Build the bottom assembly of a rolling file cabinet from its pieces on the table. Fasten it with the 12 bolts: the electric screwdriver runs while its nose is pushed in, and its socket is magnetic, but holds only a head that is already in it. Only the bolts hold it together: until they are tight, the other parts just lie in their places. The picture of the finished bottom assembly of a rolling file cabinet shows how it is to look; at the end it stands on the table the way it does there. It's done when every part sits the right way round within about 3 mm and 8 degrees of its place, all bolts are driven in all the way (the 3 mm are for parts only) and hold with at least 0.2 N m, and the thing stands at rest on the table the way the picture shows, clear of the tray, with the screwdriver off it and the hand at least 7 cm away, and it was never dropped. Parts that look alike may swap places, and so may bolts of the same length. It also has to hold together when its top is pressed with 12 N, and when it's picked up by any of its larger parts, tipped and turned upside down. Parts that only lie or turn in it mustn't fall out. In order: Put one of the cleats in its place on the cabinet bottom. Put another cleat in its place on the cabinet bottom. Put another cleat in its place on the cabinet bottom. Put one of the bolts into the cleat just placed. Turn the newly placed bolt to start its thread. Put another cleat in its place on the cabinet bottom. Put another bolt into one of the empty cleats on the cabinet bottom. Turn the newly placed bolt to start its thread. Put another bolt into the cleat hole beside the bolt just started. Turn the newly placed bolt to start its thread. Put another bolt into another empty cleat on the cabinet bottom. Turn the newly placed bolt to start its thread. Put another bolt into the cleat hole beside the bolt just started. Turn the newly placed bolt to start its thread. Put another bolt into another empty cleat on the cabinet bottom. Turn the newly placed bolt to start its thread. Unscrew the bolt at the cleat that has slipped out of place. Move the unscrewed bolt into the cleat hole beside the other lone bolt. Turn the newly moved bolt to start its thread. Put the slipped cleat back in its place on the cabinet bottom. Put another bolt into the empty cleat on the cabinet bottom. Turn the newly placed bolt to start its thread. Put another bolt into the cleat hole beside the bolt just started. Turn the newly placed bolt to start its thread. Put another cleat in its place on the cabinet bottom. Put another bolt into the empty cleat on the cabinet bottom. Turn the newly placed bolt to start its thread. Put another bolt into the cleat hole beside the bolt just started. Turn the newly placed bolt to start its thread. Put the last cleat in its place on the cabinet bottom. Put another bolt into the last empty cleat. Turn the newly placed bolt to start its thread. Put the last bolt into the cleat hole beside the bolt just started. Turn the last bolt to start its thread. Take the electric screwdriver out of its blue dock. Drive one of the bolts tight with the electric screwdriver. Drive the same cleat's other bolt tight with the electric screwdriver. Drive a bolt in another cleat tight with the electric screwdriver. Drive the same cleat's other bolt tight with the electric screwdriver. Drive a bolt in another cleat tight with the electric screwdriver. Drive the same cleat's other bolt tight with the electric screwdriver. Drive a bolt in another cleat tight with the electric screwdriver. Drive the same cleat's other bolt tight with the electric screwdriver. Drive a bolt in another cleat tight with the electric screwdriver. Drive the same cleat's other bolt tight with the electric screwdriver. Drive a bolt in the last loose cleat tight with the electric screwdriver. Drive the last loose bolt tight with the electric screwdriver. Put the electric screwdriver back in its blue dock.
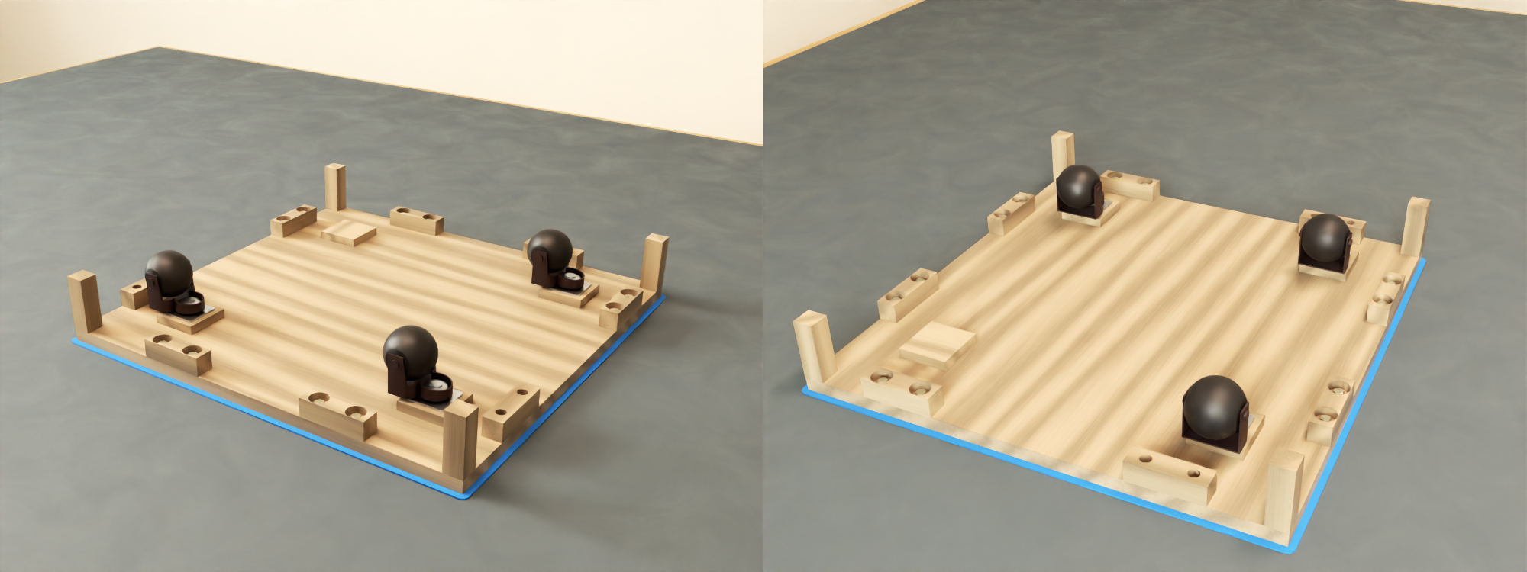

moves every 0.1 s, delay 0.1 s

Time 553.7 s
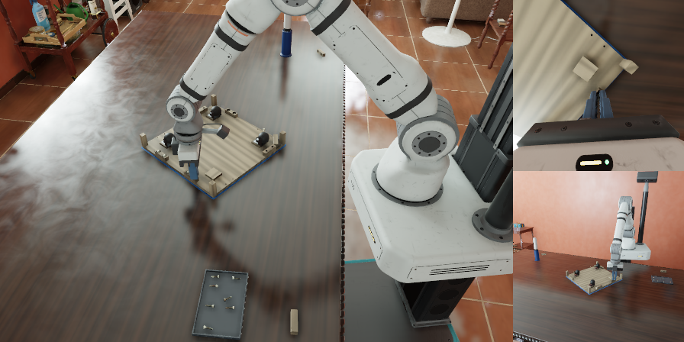C543 R460688446500600500503500400005e520558434

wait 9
R500500500500500500514
R500500500500500500508
hold
hold
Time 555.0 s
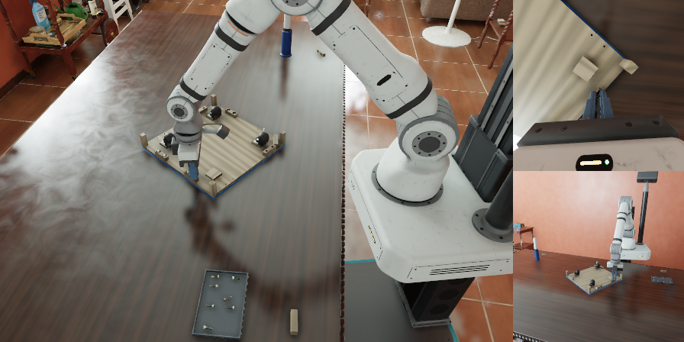C543 R460688446500600500503500400014e520558434

hold
R500498500
R500496500
R500495500
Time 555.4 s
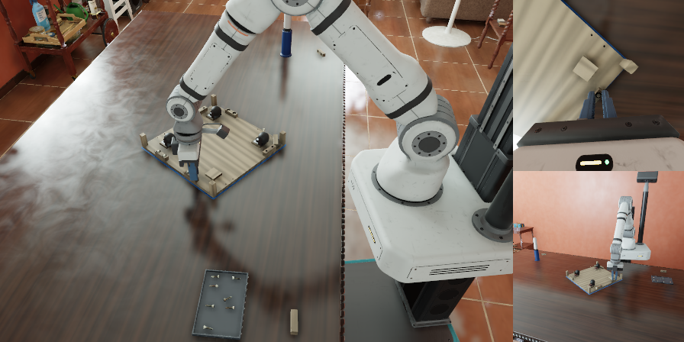C543 R460687446500600500503500400013e520558434

R499495499
R500495499
R500496500500497500500
R501497501500482500500
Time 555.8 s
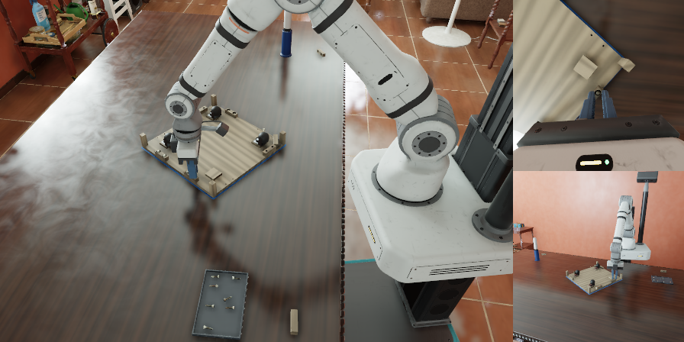C543 R459685445500600500505500400013e521557434

R500499501500467500500
R500500500500459500500
R500500500500457500500
R500499500500457500500
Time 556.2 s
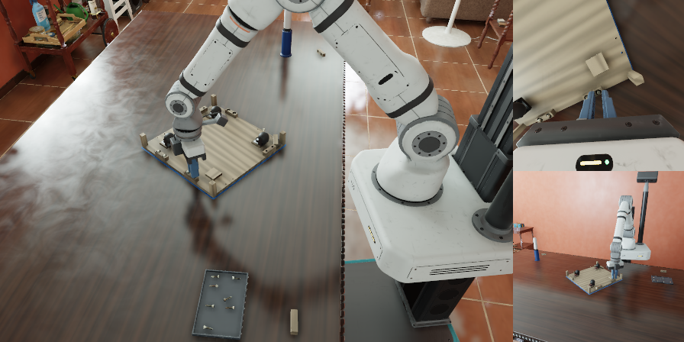C543 R459685445499600500557501418013e521556434

R500499500500457500500
R500499500500457500500
R500499500500460500500
R500499500500475500500
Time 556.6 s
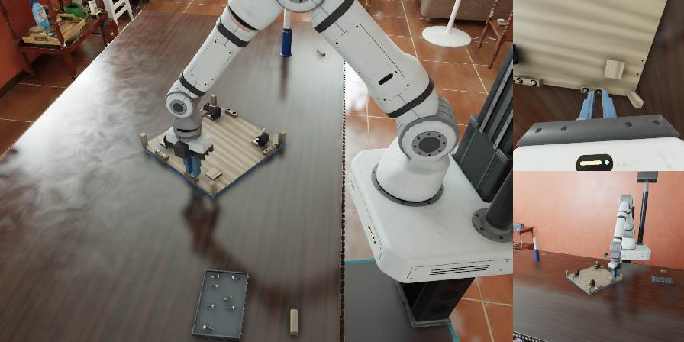C543 R460685445499600500592501460013e521556434

R500500500500491500500
R500500500
hold
hold
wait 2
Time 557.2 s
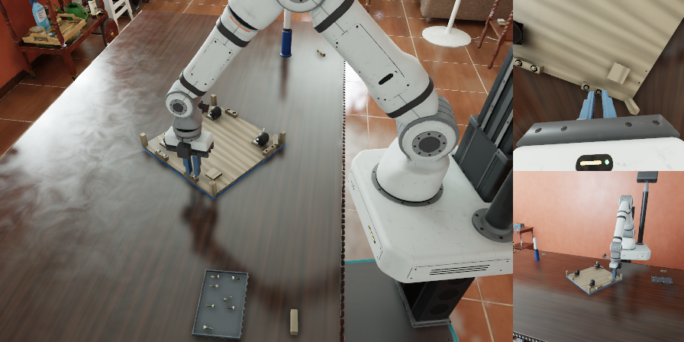C543 R460685445499600500597501474013e521556434

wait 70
R500499499
R501497496499498500500
R501495492498496501500
R500495486496494501500
R500497480494492501497
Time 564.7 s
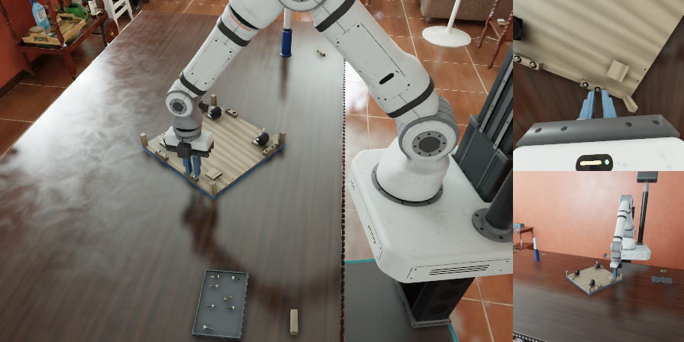C543 R460684443498600499597501477013e522555434

R501499474493489501507
R503500470492487501500
R503499466490486501500
R503499464489485500500
